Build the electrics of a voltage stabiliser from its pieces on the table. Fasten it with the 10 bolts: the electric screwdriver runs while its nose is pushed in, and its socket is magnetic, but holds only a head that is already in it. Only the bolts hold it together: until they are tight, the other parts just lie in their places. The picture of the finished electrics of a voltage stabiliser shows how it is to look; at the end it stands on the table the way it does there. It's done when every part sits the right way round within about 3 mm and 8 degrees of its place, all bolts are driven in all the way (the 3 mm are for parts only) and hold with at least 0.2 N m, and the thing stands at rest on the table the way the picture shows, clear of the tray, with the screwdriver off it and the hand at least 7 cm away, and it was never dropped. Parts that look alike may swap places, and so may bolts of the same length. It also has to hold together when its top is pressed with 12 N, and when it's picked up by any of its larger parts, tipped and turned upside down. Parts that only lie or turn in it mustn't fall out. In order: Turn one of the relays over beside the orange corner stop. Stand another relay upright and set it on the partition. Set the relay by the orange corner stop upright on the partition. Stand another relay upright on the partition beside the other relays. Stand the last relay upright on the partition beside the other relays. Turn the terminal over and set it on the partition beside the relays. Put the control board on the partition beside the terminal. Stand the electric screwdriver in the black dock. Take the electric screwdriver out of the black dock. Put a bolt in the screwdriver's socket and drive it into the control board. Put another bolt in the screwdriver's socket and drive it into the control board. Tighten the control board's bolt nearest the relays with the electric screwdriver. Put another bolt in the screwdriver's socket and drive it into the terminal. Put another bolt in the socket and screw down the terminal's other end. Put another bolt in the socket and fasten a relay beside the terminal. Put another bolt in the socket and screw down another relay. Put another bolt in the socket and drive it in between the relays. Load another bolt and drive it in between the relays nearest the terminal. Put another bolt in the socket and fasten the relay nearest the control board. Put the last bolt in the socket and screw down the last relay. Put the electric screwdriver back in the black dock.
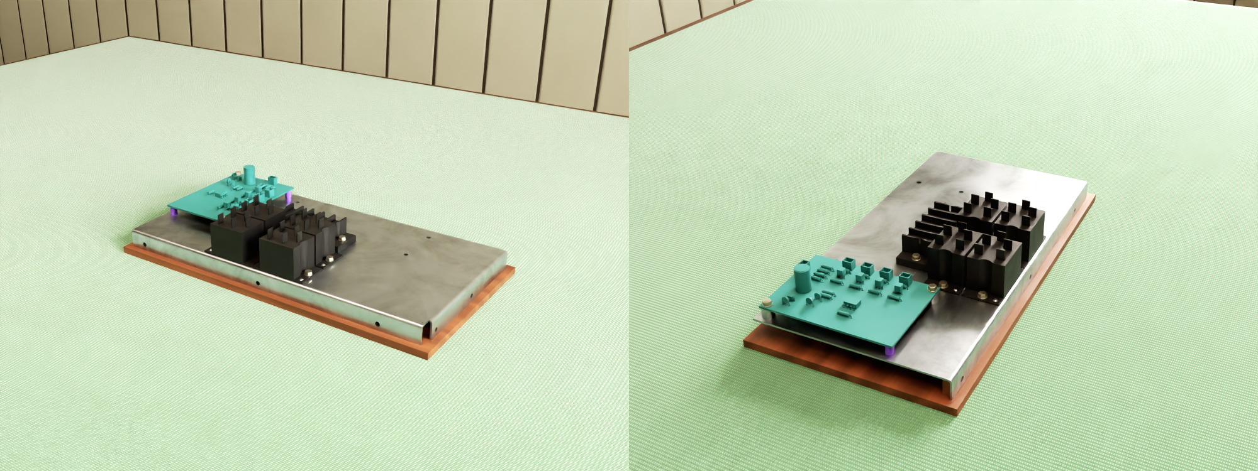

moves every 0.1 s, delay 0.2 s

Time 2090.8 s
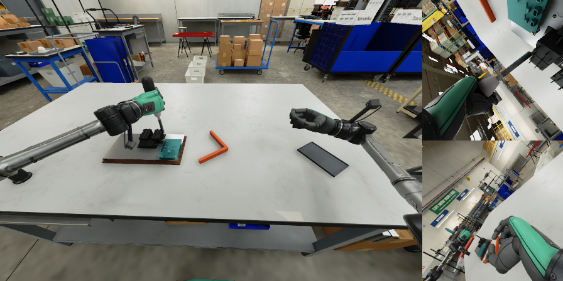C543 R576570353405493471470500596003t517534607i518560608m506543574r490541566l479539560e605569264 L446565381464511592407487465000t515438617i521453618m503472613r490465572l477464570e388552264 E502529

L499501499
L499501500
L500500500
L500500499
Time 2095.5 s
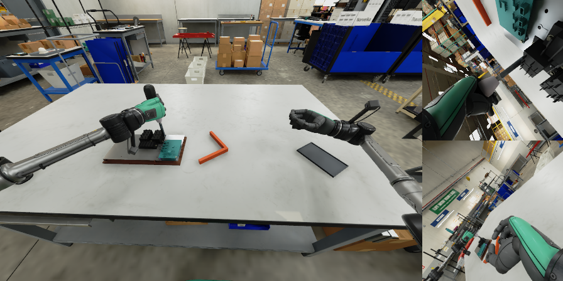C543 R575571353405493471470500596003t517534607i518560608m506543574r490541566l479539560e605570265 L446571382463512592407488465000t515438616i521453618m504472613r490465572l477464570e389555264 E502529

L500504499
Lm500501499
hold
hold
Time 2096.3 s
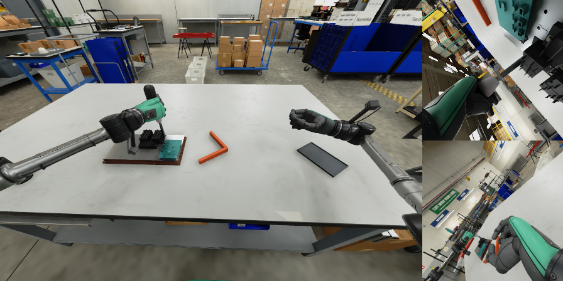C543 R576570353405493471470500596003t517534607i518560608m506543574r490541566l479539560e605570265 L446571382463512592407488465000t515438616i521453618m504472613r490465572l477464570e389555264 E502529

L500504499
hold
hold
L501505499
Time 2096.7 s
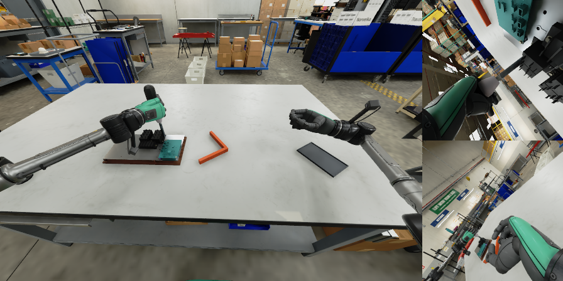C543 R576570353405493471470500596003t517534607i518560608m506543574r490541566l479539560e605570265 L446571382464512592407488465000t515438616i521453618m504472613r490465572l477464570e389555264 E502529

hold
L500504499
L500504499
hold
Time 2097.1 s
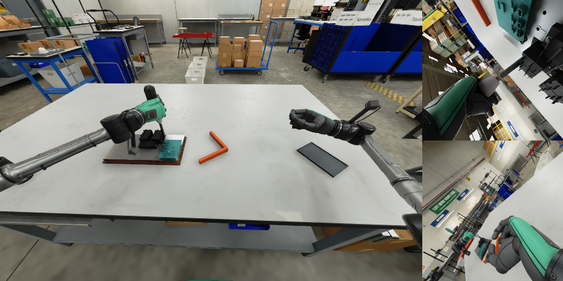C543 R576570353405493471470500596003t517534607i518560608m506543574r490541566l479539560e605570265 L446572382463512592407488465000t515438616i521453618m504472613r490465572l477464570e389555264 E502529

hold
L501505499
hold
hold
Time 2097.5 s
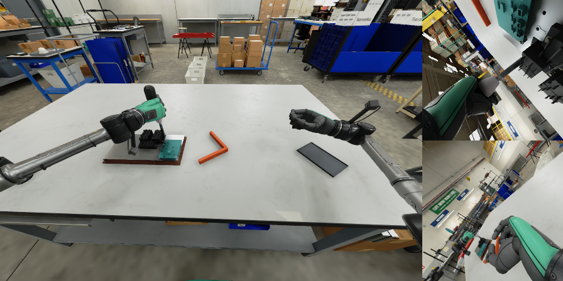C543 R576570353405493471470500596003t517534607i518560608m506543574r490541566l479539560e605570265 L446572382463512592407488465000t515438616i521453618m504472613r490465572l477464570e389555263 E502529

hold
hold
L500505499
hold
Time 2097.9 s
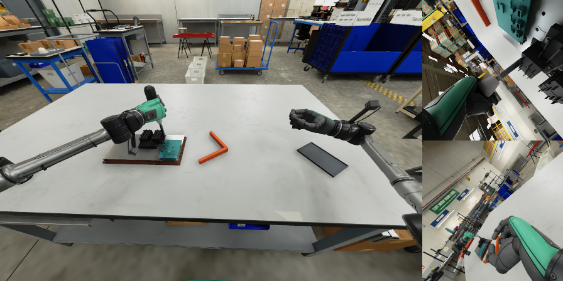C543 R576570353405493471470500596003t517534607i518560608m506543574r490541566l479539560e605570265 L446572382463512592407488465000t515438616i521453618m504472613r490465572l477464570e389555264 E502529

hold
Lr500496492
hold
hold
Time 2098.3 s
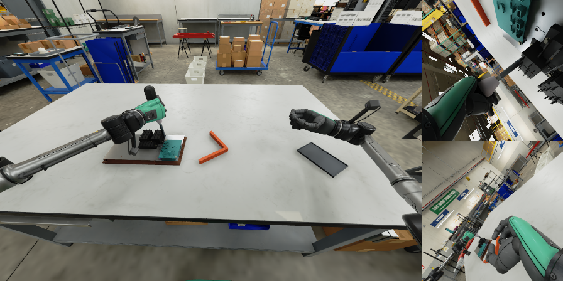C543 R576570353405493471470500596003t517534607i518560608m506543574r490541566l479539560e605570265 L446572382463512592407488464000t515438616i521453618m504472613r490465572l477465570e389555264 E502529

hold
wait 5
Le513541490
hold
hold
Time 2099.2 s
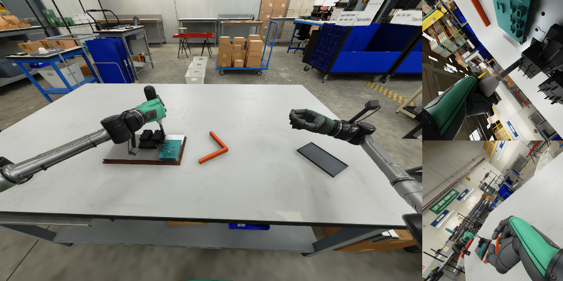C543 R576570353405493471470500596003t517534607i518560608m506543574r490541566l479539560e605570265 L446572382463512592407488465000t515438616i521453618m504472613r491465572l477465570e389555264 E502529

L500505499
hold
hold
hold
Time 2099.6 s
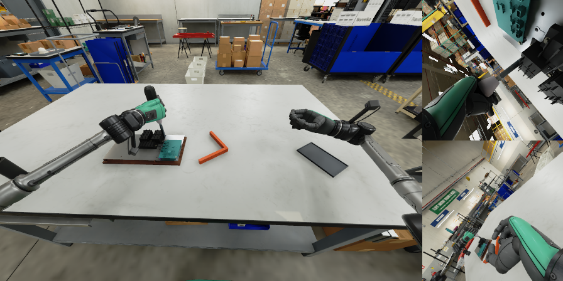C543 R575570353405493471470500596003t517534607i518560608m506543574r490541566l479539560e605570265 L446572382464512592407488465000t515438616i521453618m504472613r491465572l477465570e392565261 E502529

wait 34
R500499500
R500491501 L500502499
R500482501500500499500 L500499499
R501476498502500494500 L500496499
R502476494504501489500 L500493499
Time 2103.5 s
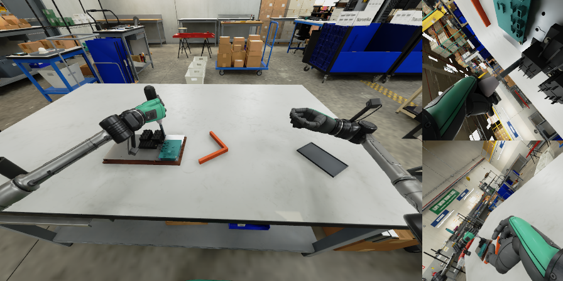C543 R576569353405493471470500596003t517534607i518560608m506543574r490541566l479539560e605569265 L446572382464512592407488465000t515438616i521453618m504472613r491465572l477465570e392565261 E502529

R505477490505501485500 L501485499
R506480488505501483500 L501474499
R506482487506501482500 L500469499
R506485487506501482500 L500469499
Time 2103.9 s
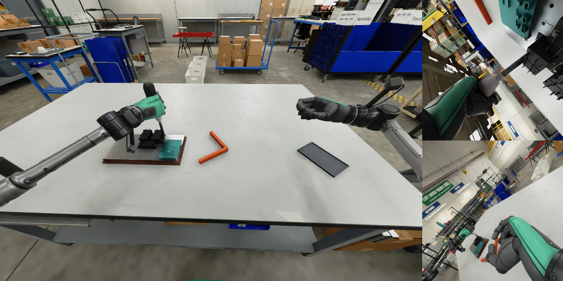C543 R576560351404507471471500596003t517534606i518560608m506543574r490541566l479539560e611565260 L446569381463512592407487465000t515438616i521453618m504472613r491465572l477464570e392564261 E502529

R505486488506501482500 L499467499
R505487488505501482500 L499464498
R505488487505501482500e515480486 L500463499
R505488487505501481500 L501465499
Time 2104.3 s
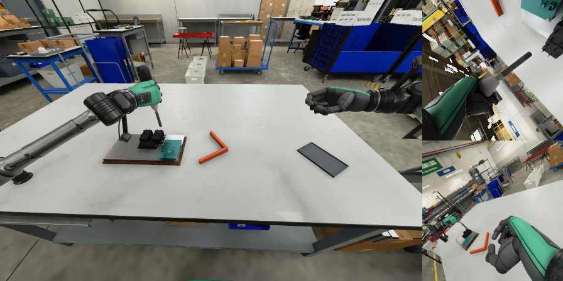C543 R579554346411538475473500596003t517534607i518560608m506543574r490541566l479539560e618559255 L446555381464511592407487465000t515438616i521453618m504472613r491465572l477464570e390558263 E502529

R505488488505501481500 L501477499
R504488488505501482500
R504489488505501482500 L500499500
R503488488506500482500
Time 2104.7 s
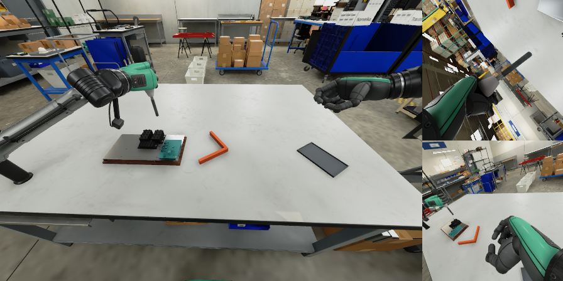C543 R582550341424562480475500597003t517534607i518560608m506543574r490541566l479539560e623551249 L446543381464511592407487465000t515438616i521453618m504472613r491465572l477464570e390553266 E502529

R503488488505500482500
R504489487505501482500
R504489487505501482500
R503488488505501482500
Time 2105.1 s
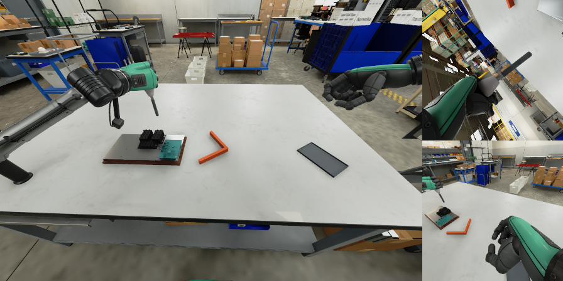C543 R583547337440579485475500597003t517534607i518560608m506543574r490541566l479539560e626545245 L446543381464511592407487465000t515438616i521453618m504472613r491465572l477464570e390553266 E502529

R503488488504501481500
R504488487504501481500
R504488486505501482500
R504489485505501482500
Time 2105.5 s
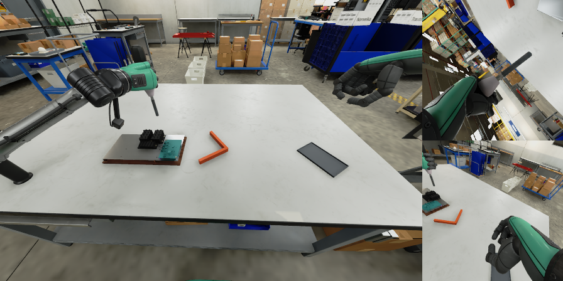C543 R586543332463593492477500597003t517534607i518560608m506543574r490541566l479539560e628540242 L446543381464511592407487465000t515438616i521453618m504472613r491465572l477464570e390553266 E502529

R505488484504501482500 L500498499
R505487484503501482500
R504491489502500488500
R501496495
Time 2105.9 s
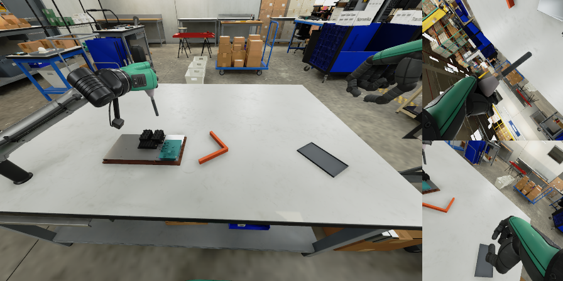C543 R588539326489599499479499598003t517534607i518560608m506543574r490541566l479539560e629537240 L446543381464511592407487465000t515438616i521453618m504472613r491465572l477464570e390553266 E502529

hold
R500500500500500500500
hold
hold
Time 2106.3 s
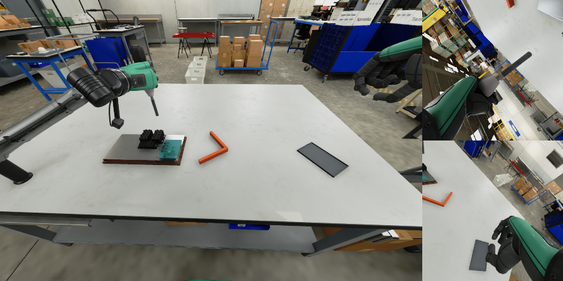C543 R590536324500600500479500598003t517534607i518560608m506543574r490541566l479539560e629536239 L446543381464511592407487465000t515438616i521453618m504472613r491465572l477464570e390553266 E502529

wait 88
Lm499501499
hold
hold
hold
hold
hold
hold
hold
hold
hold
hold
hold
hold
hold
hold
hold
hold
hold
hold
hold
hold
hold
hold
hold
hold
hold
hold
hold
hold
hold
hold
hold
hold
hold
hold
hold
hold
hold
hold
hold
hold
hold
hold
E505500
E523496
E553491
E588485
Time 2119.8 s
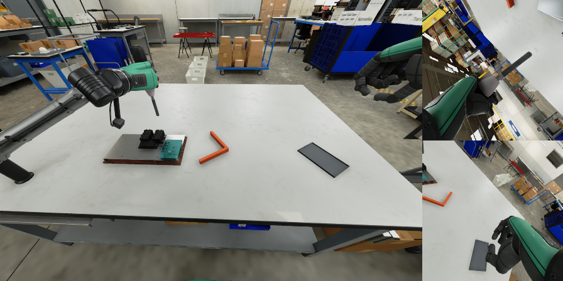C543 R591537323500600500480500598003t517534607i518560608m506543574r490541566l479539560e629536238 L447543382464511593407487466000t515438616i521453618m503472613r491465572l477464570e390553267 E502529

E619480
E639476
E647475
E640476
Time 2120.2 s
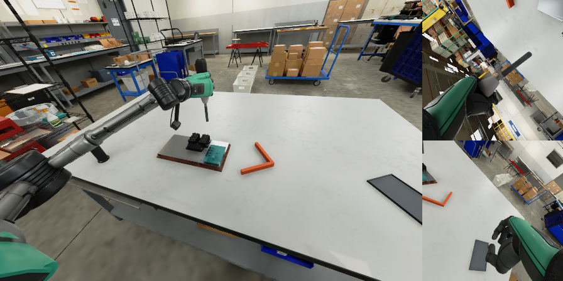C538 R618538286500600500515500599003t517534607i518560608m506543574r490541566l479539560e624538193 L504545391499511599401487501000t515438616i521453618m503472613r491465572l477464570e410554303 E523525

E621479
E590484
E554491
hold
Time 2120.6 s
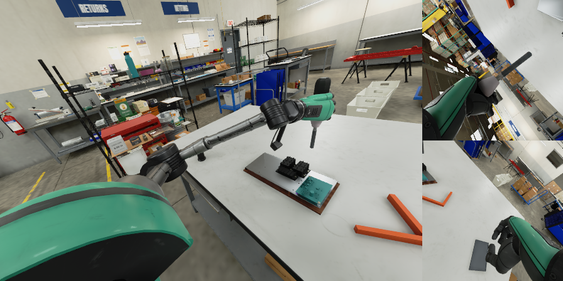C527 R629543214500600500567500575003t517534607i518560608m506543574r490541566l479539560e585542132 L591549364553511584417487554000t515438616i521453618m503472613r491465572l477464570e465559341 E556520

hold
hold
hold
hold
